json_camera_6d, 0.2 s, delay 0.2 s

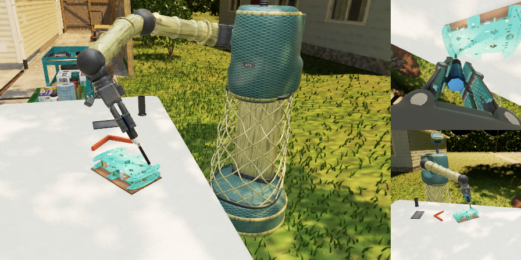R -236 -21 1019, 42 85 31, -31 -18 93, 26. Base. Camera 599, 3 -92 -40
{"arm": {"position": [-0.236, -0.021, 1.019], "rotation": [-0.852, 0.490, -0.186, -0.308, -0.181, 0.934], "gripper": 0.026}, "base": [0.000, 0.000, 0.000]}

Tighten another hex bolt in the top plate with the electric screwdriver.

{"arm": {"position": [-0.227, -0.029, 0.991], "rotation": [-0.900, 0.370, -0.231, -0.334, -0.243, 0.911], "gripper": 0.000}, "base": [0.000, 0.000, 0.000]}
